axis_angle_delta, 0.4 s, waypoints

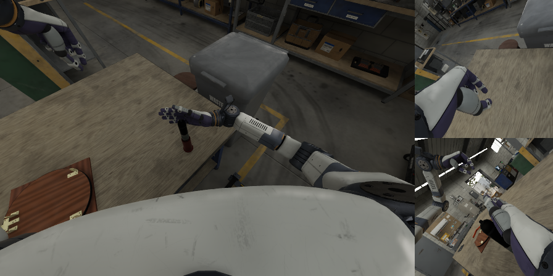R 395 58 198, -73 68 9, 68 72 10, 30, tips 55 104 75, 27 143 97, 4 153 102, -18 145 98, -40 123 85. L 540 300 375, -1 0 -100, -100 0 1, 6, tips 15 -32 124, 16 -61 126, 7 -44 74, -10 -40 66, -21 -40 59. Base. Camera 115 -9 611, 49 -6 -87, -13 -99 0

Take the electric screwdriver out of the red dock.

right position: -2.2 -0.2 0.0; rotation: -0.60 0.80 0.03 0.4; gripper: 2.9; thumb: 0.1 0.1 0.0; index: 0.0 0.0 0.0; middle: 0.0 0.0 0.0; ring: 0.0 0.0 0.0
left position: 0.0 0.0 0.0; gripper: 0.5; thumb: 0.0 0.0 0.0; index: 0.0 0.0 0.0; middle: 0.0 0.0 -0.1; little: 0.0 0.0 0.0
base: 0.0 0.0 0.0
